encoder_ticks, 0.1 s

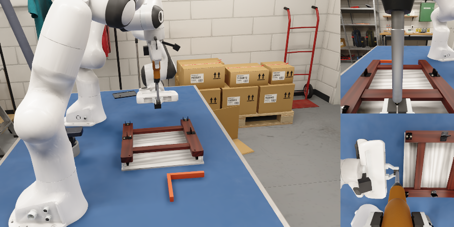R joints 6 25 60 102 -24 66 73, 400 169 319, 3 1 -100, 0 -100 -1, 35. L joints -46 29 39 150 77 74 10, 400 178 138, 0 -100 0, -100 0 0, 2. Camera 319 -1138 618, 9 92 -38, 99 -11 -3
2113,2328,2727,3205,1771,2798,2876,35,1529,2375,2489,3760,2925,2891,2162,2

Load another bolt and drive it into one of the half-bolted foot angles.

2113,2328,2725,3208,1768,2795,2878,0,1528,2372,2490,3761,2926,2893,2162,0
